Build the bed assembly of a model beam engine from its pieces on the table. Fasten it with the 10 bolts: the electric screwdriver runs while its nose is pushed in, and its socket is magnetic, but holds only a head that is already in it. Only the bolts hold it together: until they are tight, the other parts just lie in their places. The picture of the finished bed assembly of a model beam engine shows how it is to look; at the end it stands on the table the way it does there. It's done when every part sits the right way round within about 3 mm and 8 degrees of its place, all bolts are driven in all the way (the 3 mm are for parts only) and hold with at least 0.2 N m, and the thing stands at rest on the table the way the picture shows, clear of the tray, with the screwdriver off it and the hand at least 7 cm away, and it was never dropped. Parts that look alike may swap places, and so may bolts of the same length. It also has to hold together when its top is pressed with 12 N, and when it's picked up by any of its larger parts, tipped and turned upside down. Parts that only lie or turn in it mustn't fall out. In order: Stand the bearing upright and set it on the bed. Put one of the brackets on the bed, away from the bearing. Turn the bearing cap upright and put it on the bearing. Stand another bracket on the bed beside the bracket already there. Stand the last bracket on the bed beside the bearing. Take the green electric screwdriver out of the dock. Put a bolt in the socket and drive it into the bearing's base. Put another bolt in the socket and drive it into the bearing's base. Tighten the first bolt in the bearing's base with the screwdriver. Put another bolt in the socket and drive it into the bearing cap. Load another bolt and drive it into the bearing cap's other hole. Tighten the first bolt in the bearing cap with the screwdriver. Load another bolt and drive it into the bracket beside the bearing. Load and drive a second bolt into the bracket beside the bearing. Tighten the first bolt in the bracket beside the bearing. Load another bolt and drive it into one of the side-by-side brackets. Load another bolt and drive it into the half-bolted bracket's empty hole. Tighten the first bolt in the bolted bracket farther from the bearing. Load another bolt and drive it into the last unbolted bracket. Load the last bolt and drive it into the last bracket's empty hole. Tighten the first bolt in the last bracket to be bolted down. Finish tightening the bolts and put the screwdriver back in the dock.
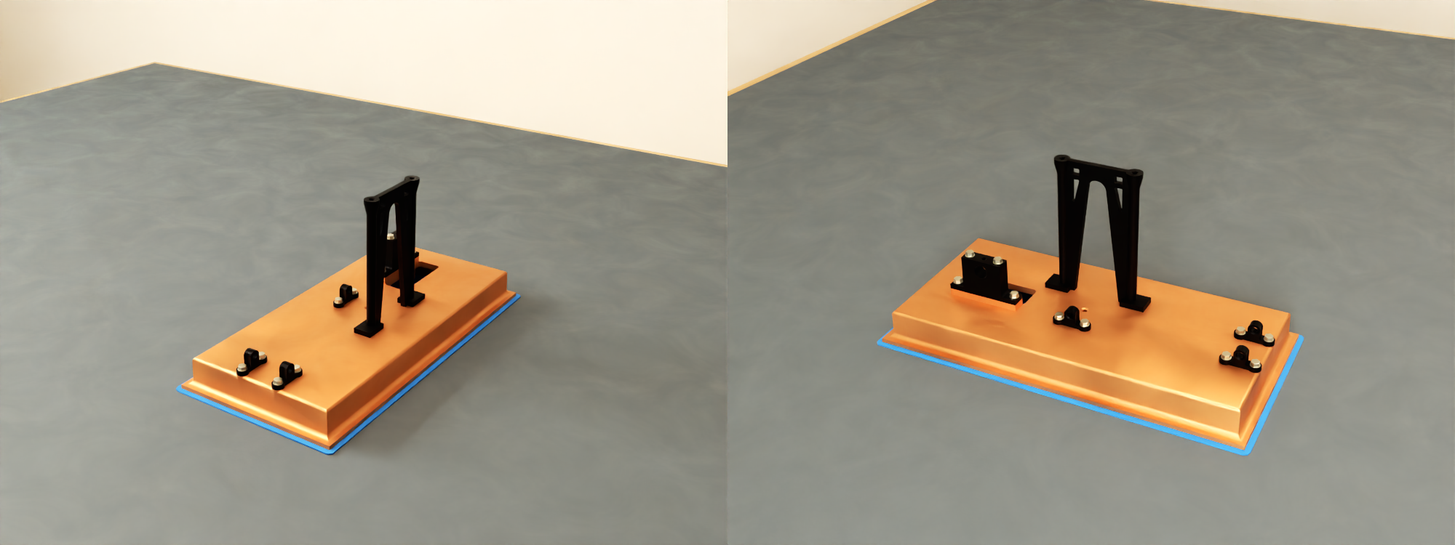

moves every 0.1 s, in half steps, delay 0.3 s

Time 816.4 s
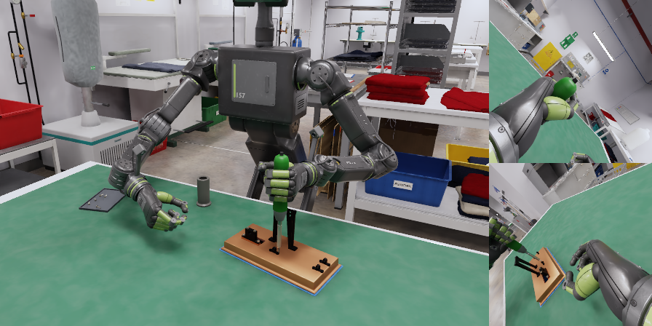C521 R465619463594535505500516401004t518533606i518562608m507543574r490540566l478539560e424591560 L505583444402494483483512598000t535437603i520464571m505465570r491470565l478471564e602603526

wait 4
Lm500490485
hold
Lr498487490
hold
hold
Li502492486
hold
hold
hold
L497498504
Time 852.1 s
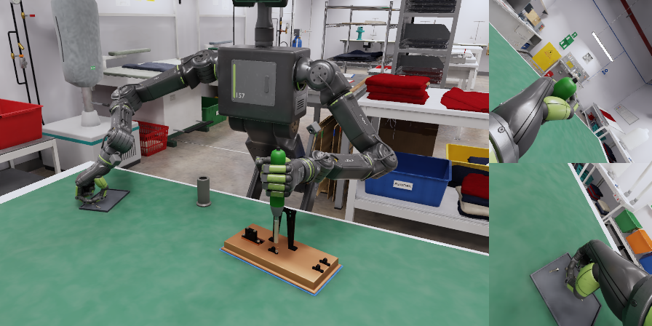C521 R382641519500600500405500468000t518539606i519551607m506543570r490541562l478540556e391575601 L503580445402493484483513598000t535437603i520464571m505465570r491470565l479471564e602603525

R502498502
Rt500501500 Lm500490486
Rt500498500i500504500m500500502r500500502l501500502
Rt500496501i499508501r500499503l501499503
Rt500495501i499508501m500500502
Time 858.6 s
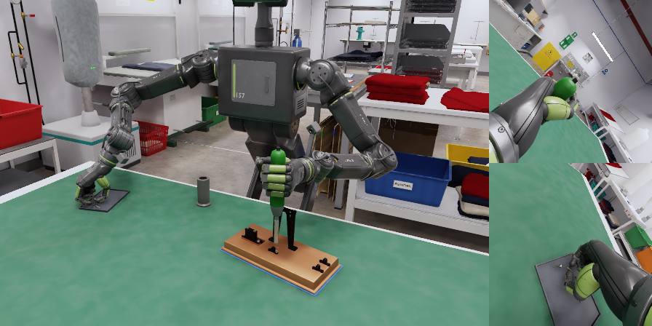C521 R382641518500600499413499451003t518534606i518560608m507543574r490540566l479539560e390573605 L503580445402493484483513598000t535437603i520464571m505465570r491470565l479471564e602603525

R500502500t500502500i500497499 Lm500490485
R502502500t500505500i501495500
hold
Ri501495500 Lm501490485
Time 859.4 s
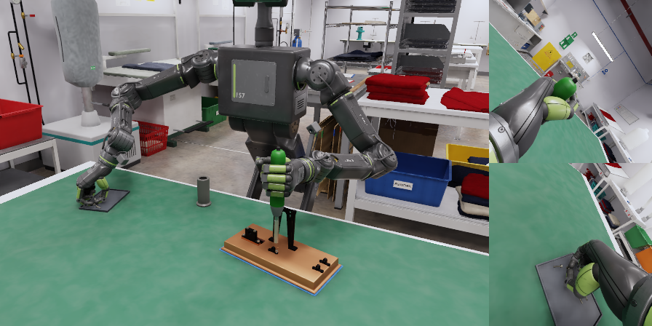C521 R382642518500600499413499451000t518539606i519554608m507543574r490540566l479539560e390573604 L503580445402493484483513598000t535437603i520464571m506465570r491470565l479471564e602603525

Rt500502498m500500497r500500497l500500497
Rt500503498i500497499 Li502492485m500490486l500490484
Rm500500497r500500497
Ri500498500m500500497r500500497l501501498
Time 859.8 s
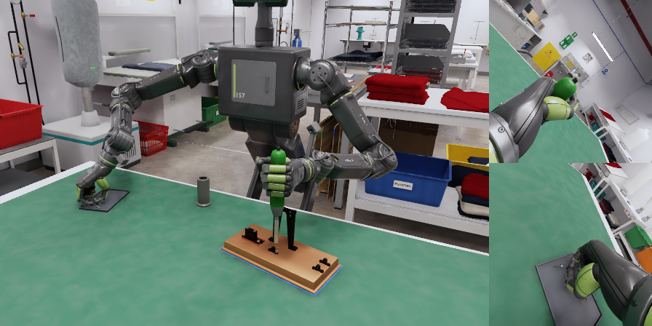C521 R382642518500600499413499451000t517538606i519552607m507543573r490540565l479539559e390573605 L503580445402493484483513598000t535437603i520464571m506465570r491470565l478471564e602603525

Rm500500497r500500497l501501498
Rm500500497l500501498
Rr500501498l500501498
Rm500501498e527562517
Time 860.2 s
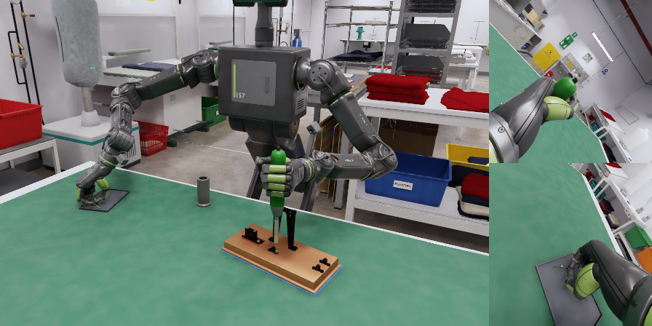C521 R382642518500600499413499451000t517539605i519552607m507543569r490540561l479540555e390573604 L503580445402493484483513598000t535437603i520464571m506465570r491470565l478471564e602603525

Rt501502500
Rr499501499 Lm499490485
hold
Ri500498499
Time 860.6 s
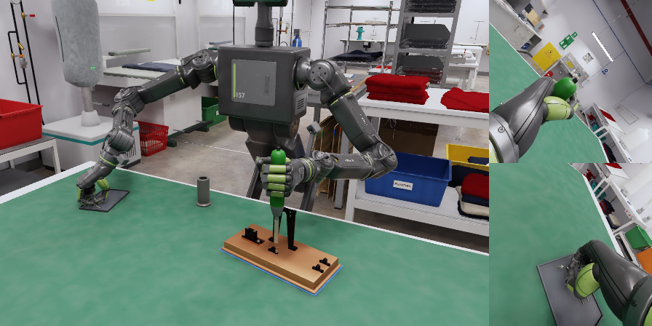C521 R383642518500600499413499451000t517539605i519552607m507544567r490541560l479541554e392578606 L503580445402493484483513598000t535437603i520464571m506465570r491470565l478471564e602603525

hold
hold
Li501492485
Lm500490485l500490483
hold
Lr498486490
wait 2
Ll501490484
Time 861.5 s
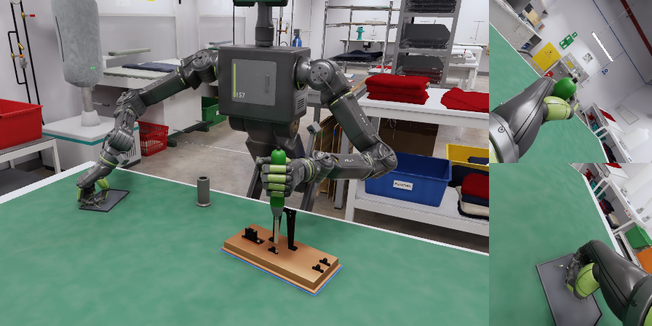C521 R382642518500600499413499451000t517539605i519552607m507544566r490542559l479541554e393581607 L503580445402493484483513598000t535437603i520464571m505465570r491470565l478471564e601603525

hold
hold
Lm501490486
hold
Ri500497498
hold
hold
Lr499487489
Lm500490486l500490483
Rt500501501
hold
Ri501497498
Ll500490484
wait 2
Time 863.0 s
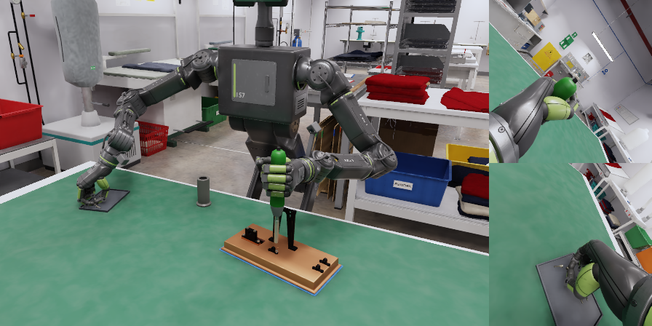C521 R382642518500600499413499451000t517539606i519552607m507544566r490542559l479541554e393581607 L503580445402493484483513598000t535437603i520464571m506465570r491470565l479471564e601603525

Lm499490486
Li502492485
hold
hold
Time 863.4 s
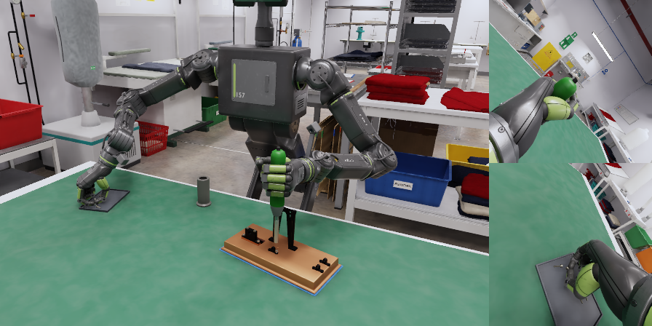C521 R382642518500600499413499451000t517539606i520552607m507544566r490542559l479541554e393581607 L503580445402493484483513598000t535437603i520464571m506465570r491470565l479471564e601603525

R502498502 L497494506
R506482503500498498500i500498499m500500501 L485486516
R512464502497496493500t501501500r500500501l500499501 L468474529500502498500e499490484
R527454499491490484500i500499499m500499502r500500502 L453460544500504498500m500490486r498486490
R543454498486486475500l500499502 L443452555
R550458495485484471500m500500502r500500502 L439452558500504498500e474494467
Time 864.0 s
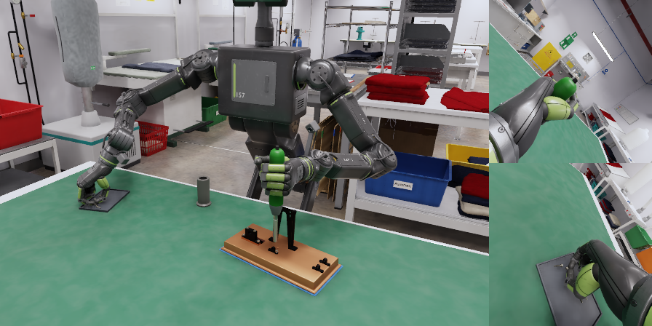C521 R383641518500600499413500450000t517539606i520552607m507544566r490542559l479541554e393580607 L502579446402494484483513598000t535437603i520464571m505465570r491470565l479471564e601603524

R550464493485482471500 L436450560i501492485
R550466491485482471500i500499500m500500502l501500501 L439452558498504498500e460496464
R550468491485482471500 L440452560498506498500l499490484
R550470493485484471500r500499501 L441450558500506498500
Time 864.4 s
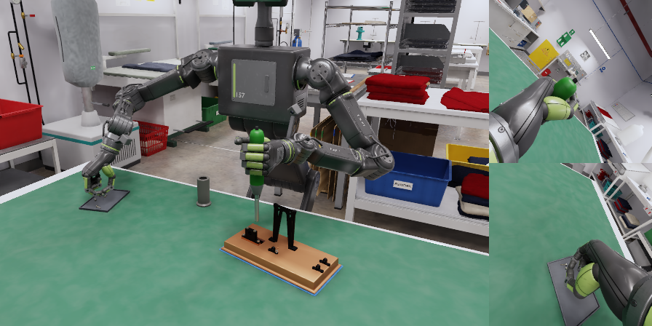C521 R393630517520598490420510440000t518539606i519552607m507544569r490541561l478540555e391575613 L488569458401494486486512598000t536437603i520464570m505465570r491470565l479471564e595602518

R550472491485484471500l500500501 L439448558500506500500e431500465
R550474491485484469500t499501500 L439446558m501490485l500490484
R548476491485484469500 L439448558500504498500
R550478491487484471500 L437450558500506498500e411490474
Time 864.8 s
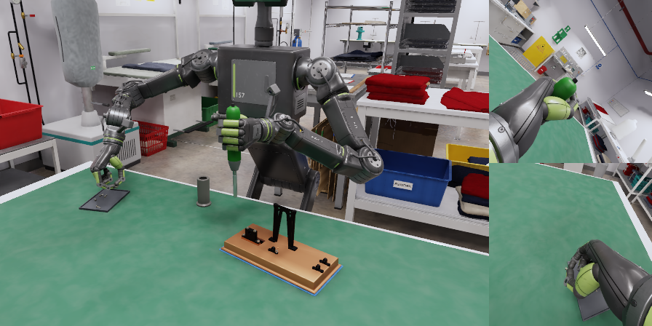C521 R405624514542589483432519429000t518539606i519552608m507543570r490541562l479540556e390574617 L474559471401494490489512599000t535437603i520464570m505465570r491470565l478471564e581603511

R550478491487484469500 L435452555
R551480489485486469500m499500501 L442454550500504498500r499487489
R551482489485486469500 L451458546500504498500e423482488
R551482487485486469500 L467468537m500490485
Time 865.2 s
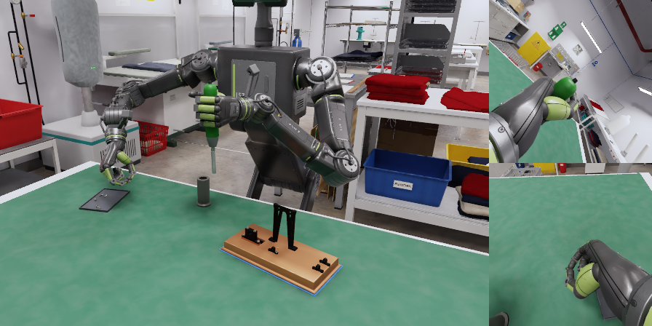C521 R417618512563575481447525419000t517539607i519552608m507543570r490540563l478540557e391575617 L460548484400494493493513599000t535437603i520464570m506465570r491469565l478471564e561603507

R552482483485486469500 L481478527i501492486
R554486481485486471500 L494488513500502500500
R554488481485486471500 Lr498487489
R554490483485488469500
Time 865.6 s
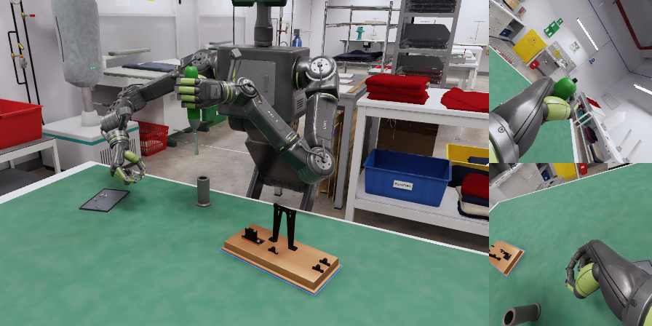C521 R427614509579558481460526412000t517539607i519552608m506543571r490540563l478540557e392578616 L450541493400494495495513599000t536437603i520464570m506465570r491469565l478471564e549600506

R555492486485488469500
R556492484485486469500
R556492482485486469500t501501499e541548467 Ll501490484
R554494483485488469500 Lm500490485
